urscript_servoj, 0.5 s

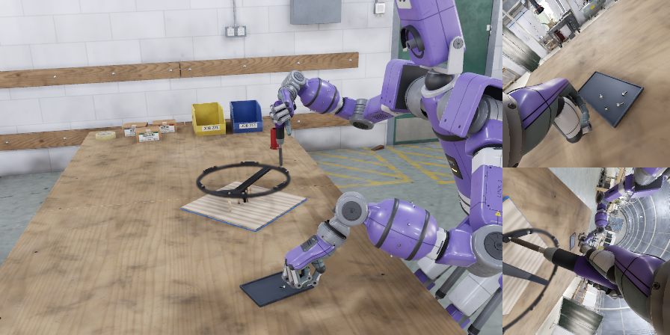R joints 40 64 17 101 120 -73 -127, 510 -336 265, 86 30 -40, -35 93 -6, 0, tips 66 95 79, 21 39 85, 4 30 71, -11 25 54. L joints 49 40 -16 108 31 -76 24, 543 272 24, 0 1 -100, -100 1 0, 0, tips 17 -41 106, 19 -50 107, 7 -45 63, -10 -43 56. Torso joints 360. Base. Camera 775 1213 646, -13 -94 -32, -99 15 -4
servoj([0.6900, 1.1102, 0.3031, 1.7698, 2.1015, -1.2790, -2.2190]) # right
rq_move(255) # right
set_thumb([0.066, 0.095, 0.079]) # right
set_index([0.021, 0.039, 0.085]) # right
set_middle([0.004, 0.030, 0.071]) # right
set_ring([-0.011, 0.025, 0.054]) # right
servoj([0.8543, 0.7035, -0.2838, 1.8879, 0.5347, -1.3264, 0.4221]) # left
rq_move(255) # left
set_thumb([0.017, -0.041, 0.106]) # left
set_index([0.019, -0.050, 0.107]) # left
set_middle([0.007, -0.045, 0.063]) # left
set_ring([-0.010, -0.043, 0.056]) # left
set_torso([0.360])
set_base([0.000, 0.000, 0.0000])

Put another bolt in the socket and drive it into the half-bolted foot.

servoj([0.6861, 1.1067, 0.3031, 1.7688, 2.0944, -1.2789, -2.2298]) # right
set_thumb([0.064, 0.096, 0.080]) # right
set_index([0.021, 0.038, 0.078]) # right
set_middle([0.005, 0.033, 0.063]) # right
set_ring([-0.011, 0.029, 0.051]) # right
set_thumb([0.019, -0.052, 0.099]) # left
set_index([0.022, -0.040, 0.100]) # left
set_middle([0.007, -0.044, 0.063]) # left
set_ring([-0.010, -0.042, 0.056]) # left
